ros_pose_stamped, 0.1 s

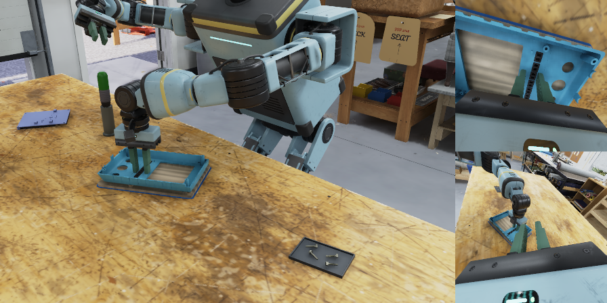R 460 -239 337, 40 85 -34, 86 -21 47, 18. L 519 0 28, 0 1 -100, 52 -85 -1, 23. Base. Camera 1108 932 597, -63 -64 -44, -71 71 -1
right_pose: {position: {x: 0.4604, y: -0.2394, z: 0.3369}, orientation: {x: -0.554, y: -0.604, z: -0.547, w: 0.172}}
right_gripper: {position: 0.0179}
left_pose: {position: {x: 0.5192, y: 0.0000, z: 0.0276}, orientation: {x: -0.963, y: -0.270, z: 0.001, w: 0.005}}
left_gripper: {position: 0.0227}
base: {forward: 0.0000, left: 0.0000, turn_left: 0.000}

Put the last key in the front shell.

right_pose: {position: {x: 0.4627, y: -0.2443, z: 0.3325}, orientation: {x: -0.561, y: -0.603, z: -0.541, w: 0.170}}
right_gripper: {position: 0.0219}
left_pose: {position: {x: 0.5209, y: -0.0031, z: 0.0311}, orientation: {x: -0.963, y: -0.270, z: 0.000, w: 0.001}}
left_gripper: {position: 0.0273}
base: {forward: 0.0000, left: 0.0001, turn_left: -0.001}
